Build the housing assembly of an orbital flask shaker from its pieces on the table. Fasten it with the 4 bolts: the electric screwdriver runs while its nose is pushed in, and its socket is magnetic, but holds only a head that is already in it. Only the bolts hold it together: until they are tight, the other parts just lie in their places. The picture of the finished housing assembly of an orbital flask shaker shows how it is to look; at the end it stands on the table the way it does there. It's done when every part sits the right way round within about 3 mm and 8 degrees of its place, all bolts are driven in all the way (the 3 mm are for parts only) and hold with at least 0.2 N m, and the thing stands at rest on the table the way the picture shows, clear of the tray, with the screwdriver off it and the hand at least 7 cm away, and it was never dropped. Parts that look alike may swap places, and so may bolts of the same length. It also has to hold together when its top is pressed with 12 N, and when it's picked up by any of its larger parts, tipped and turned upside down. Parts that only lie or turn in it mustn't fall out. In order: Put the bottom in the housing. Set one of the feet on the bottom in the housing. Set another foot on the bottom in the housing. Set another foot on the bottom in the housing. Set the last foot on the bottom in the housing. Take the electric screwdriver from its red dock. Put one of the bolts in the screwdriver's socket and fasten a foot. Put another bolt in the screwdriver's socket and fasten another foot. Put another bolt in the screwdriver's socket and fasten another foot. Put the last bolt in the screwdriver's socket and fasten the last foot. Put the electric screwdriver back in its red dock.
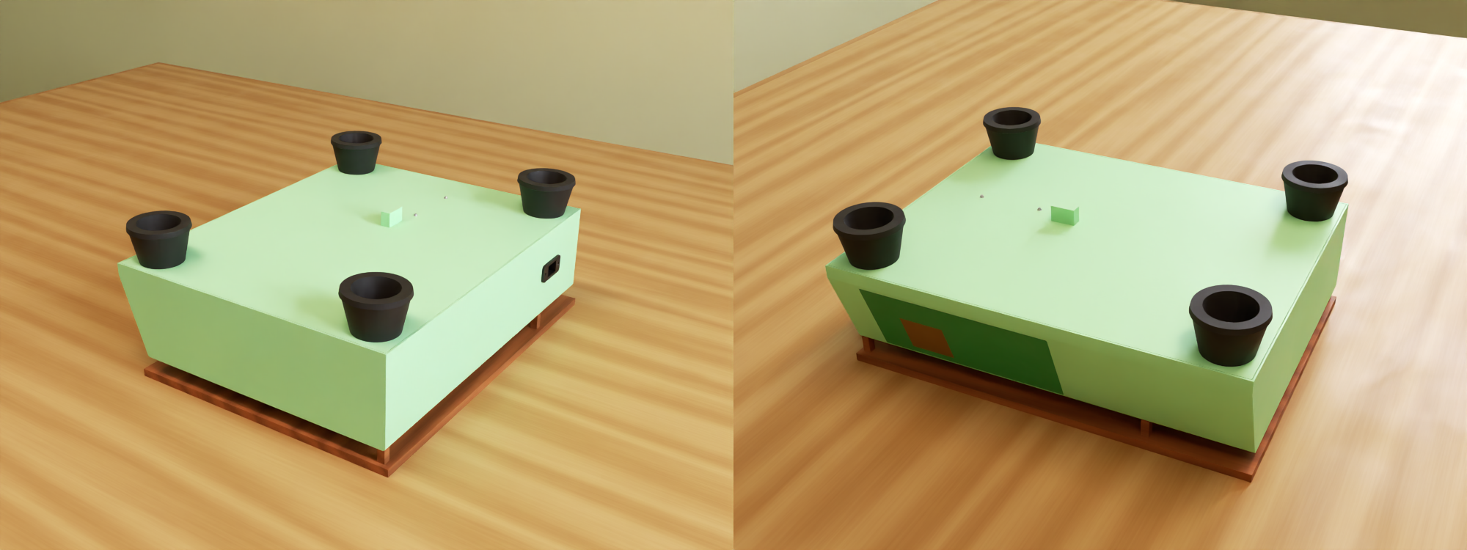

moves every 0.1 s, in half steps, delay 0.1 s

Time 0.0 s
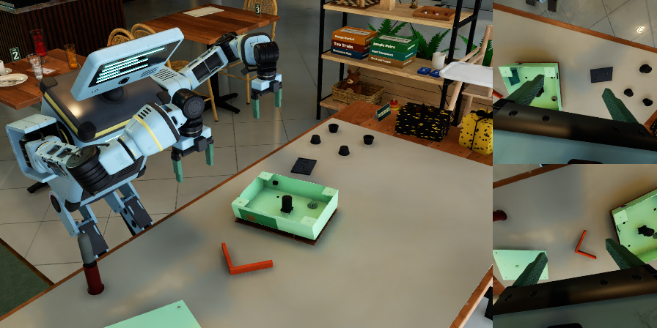C531 R453698569500600500567500575110e390672536 L510697670501600500567500574110e478658738

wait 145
R500502500 L500502500
hold
R500502500e497494499 L500502500e501490502
Le501482504
Le501478504
R500506500e493486498 L500504500e499476504
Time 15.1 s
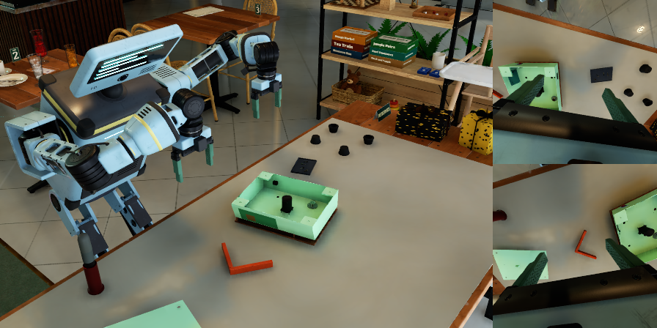C531 R453698569500600500567500575110e389670535 L510697669501600500567500574110e478656738

Re493482498 Le499472504
Re492480501 Le499468503
Re492478501 Le499466503
Re492478502 Le499466503
R500498500e490478503 L500500500e498466501
